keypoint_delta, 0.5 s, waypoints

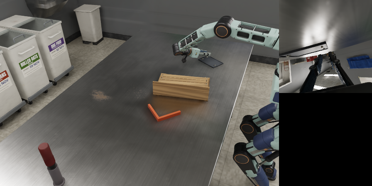R 421 817 1539, 78 40 48, -52 0 85, 28. Base. Camera 859, -4 59 80, 100 6 0

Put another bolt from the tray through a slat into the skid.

R501507500499500502499500502 B500500500
